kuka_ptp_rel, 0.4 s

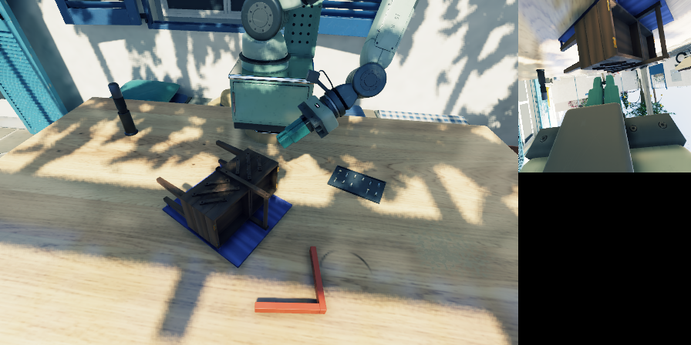R joints -81 54 -39 131 -32 34 -33, 308 56 165, 32 -76 -57, 92 39 0, 6. Camera 816 61 502, -74 -9 -66, -14 99 1

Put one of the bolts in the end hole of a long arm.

PTP_REL {A1 5.33, A2 13.42, A3 -0.65, A4 -5.14, A5 2.60, A6 8.02, A7 3.68}
GRIP(0.0)
